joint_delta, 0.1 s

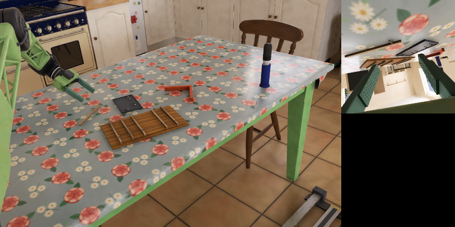R joints -19 69 58 -43 91 -42, 1012 144 65, -21 -80 -57, 97 -25 0, 80. Torso joints 609. Base. Camera -150 -360 633, 86 10 -50, 8 -99 -7

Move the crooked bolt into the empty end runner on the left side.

R504469563452433480501 B500500500
